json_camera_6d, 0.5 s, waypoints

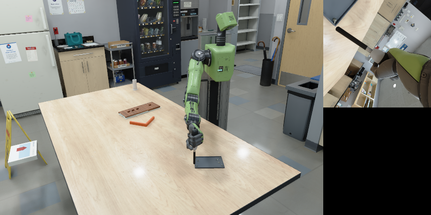R 115 177 1144, -68 36 -64, 73 27 -62, 0, tips 35 64 102, 20 38 68, 6 37 67, -9 34 61. Base. Camera 778, -4 -92 -40
{"arm": {"position": [0.115, 0.177, 1.144], "rotation": [0.046, 0.894, 0.445, 0.735, 0.271, -0.622], "gripper": 0.000, "thumb": [0.035, 0.064, 0.102], "index": [0.020, 0.038, 0.068], "middle": [0.006, 0.037, 0.067], "ring": [-0.009, 0.034, 0.061]}, "base": [0.000, 0.000, 0.000]}

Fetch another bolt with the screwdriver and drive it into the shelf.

{"arm": {"position": [0.116, 0.166, 1.139], "rotation": [0.051, 0.892, 0.449, 0.736, 0.270, -0.621], "gripper": 0.000, "thumb": [0.035, 0.065, 0.101], "index": [0.021, 0.044, 0.058], "middle": [0.005, 0.046, 0.057], "ring": [-0.011, 0.044, 0.054]}, "base": [0.000, 0.000, 0.000]}
